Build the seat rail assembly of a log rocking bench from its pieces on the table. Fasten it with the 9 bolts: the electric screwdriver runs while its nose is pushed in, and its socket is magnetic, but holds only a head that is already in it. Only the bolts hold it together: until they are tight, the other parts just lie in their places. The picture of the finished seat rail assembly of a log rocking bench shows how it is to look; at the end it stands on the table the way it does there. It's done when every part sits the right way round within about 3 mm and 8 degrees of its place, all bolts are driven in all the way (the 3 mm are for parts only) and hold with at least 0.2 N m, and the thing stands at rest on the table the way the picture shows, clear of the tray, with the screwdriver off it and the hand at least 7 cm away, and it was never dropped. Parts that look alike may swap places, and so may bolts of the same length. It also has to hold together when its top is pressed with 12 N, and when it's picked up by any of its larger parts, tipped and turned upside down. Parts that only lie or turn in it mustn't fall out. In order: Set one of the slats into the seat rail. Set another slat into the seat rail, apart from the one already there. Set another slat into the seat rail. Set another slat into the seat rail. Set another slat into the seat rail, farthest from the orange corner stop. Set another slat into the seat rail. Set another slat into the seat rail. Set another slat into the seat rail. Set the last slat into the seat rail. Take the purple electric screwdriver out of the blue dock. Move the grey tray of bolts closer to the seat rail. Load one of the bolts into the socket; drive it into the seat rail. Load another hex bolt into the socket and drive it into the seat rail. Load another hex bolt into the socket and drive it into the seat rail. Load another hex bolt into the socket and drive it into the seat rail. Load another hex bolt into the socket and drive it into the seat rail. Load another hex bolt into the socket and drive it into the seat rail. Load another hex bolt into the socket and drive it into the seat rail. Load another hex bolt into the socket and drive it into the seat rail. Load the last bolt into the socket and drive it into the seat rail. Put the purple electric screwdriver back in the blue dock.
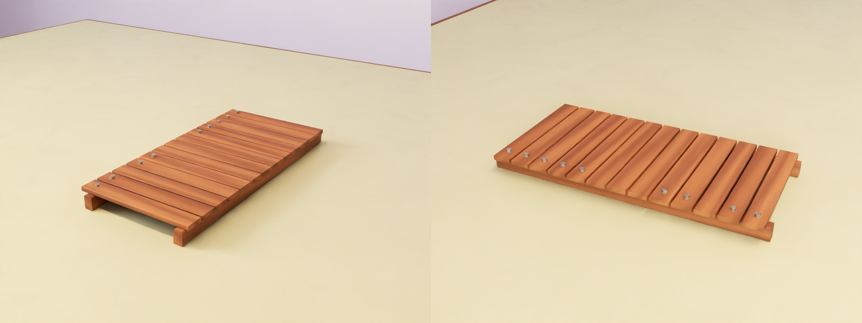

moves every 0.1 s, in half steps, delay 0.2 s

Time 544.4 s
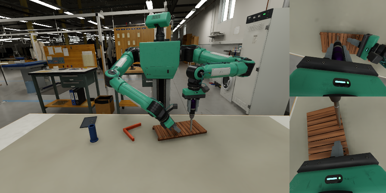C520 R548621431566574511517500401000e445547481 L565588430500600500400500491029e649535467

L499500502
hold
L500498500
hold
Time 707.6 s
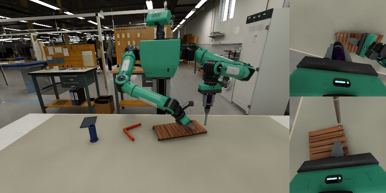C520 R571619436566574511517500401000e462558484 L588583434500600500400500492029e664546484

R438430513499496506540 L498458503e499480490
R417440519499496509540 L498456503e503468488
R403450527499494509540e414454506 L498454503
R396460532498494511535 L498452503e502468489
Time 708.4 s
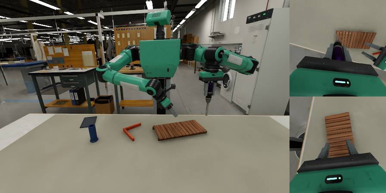C520 R537596444555582512522499403056e428538486 L587565434500600500400500492029e664534481

R390466528497496517500 L498470503e500476493
R389464530496494518500 L498474503
R392466530496496518500 L500480504e499482497
R395468529496496518500
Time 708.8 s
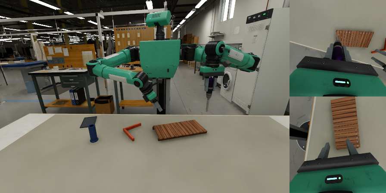C520 R514589449545589511525499403056e412529494 L587559434500600500400500492029e665529479

R395468529495496520500
R392466530495498520500
R390464528495498520500
R390464528496500521500
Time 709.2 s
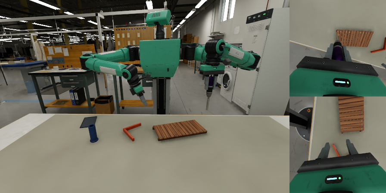C520 R492582455532594507527498404056e398520505 L588558434500600500400500492029e665528480

R390466528496500521500e454462559
R392464530496500521500 L499496502e498500496
R392464530495500520500e458468564
R392466530496502521500 Le496512495
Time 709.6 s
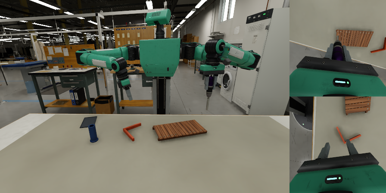C520 R469574461518598504527499404056e388512518 L587558434500600500400500492029e665526480

R398462528496502518500e467474564
R405472528498502515500
R416468521497502512500
R436478519498502511500
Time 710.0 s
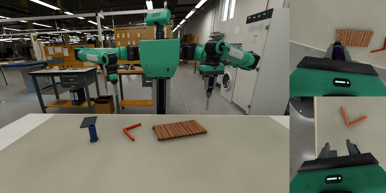C520 R448567466505600500526499403056e380508533 L587558434500600500400500492029e665527480

R459484512500500507500
R482492506
hold
hold
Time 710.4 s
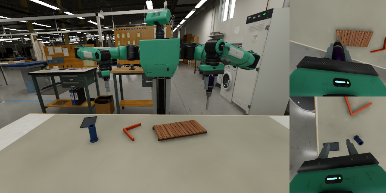C520 R438564469501600500526500403056e377507540 L587558434500600500400500492029e665527480

hold
hold
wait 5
B501497499
B502487496
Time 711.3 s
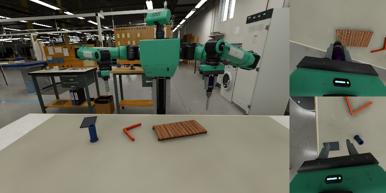C520 R438564469500600500526500403056e377507540 L587558434500600500400500492029e665527480

B504472492
B506459488
B508449485
R493502503 B509442483
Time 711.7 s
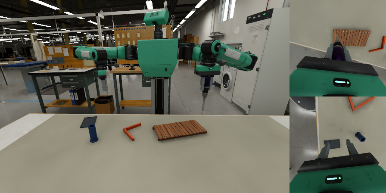C520 R426564471500600500524500403056e366507544 L575558433500600500400500494029e652527477

B509440483
B509441483
B508447484
B506455486
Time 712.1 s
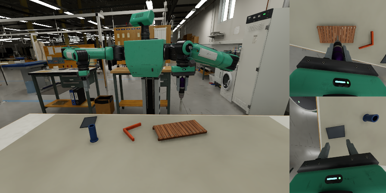C520 R395565478501600500519500402056e339507553 L541558433501600500400501499029e622527473

B504467490
B503482494
hold
hold
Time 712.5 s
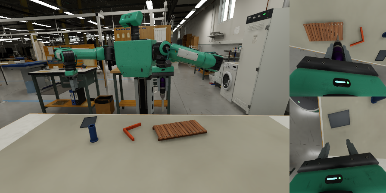C520 R376565484501600500516500401056e324507560 L521558434501600499400501502029e604527471

hold
hold
hold
hold
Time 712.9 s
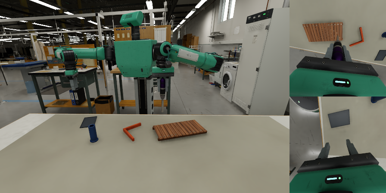C520 R378564484500600500516500401056e324507560 L523558434500600500400500502029e604527471

hold
hold
hold
hold
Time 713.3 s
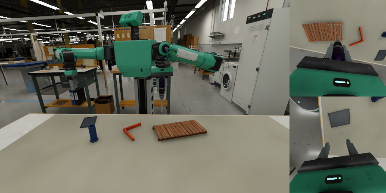C520 R377564484500600500516500401056e324507561 L522558434500600500400500502029e604527471

hold
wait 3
L492496502
L471498501500502500500e479490480
L449498499500504500500e462484467
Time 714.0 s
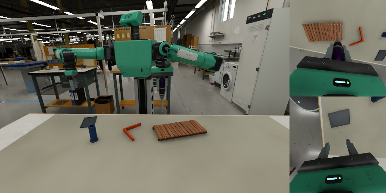C520 R377564484500600500516500401056e324507560 L522558434500600500400500502029e604527471

L427498497500506500500
L412496495500506500500e429484451
L403498494500508500500
L398496493499510502500e412488452
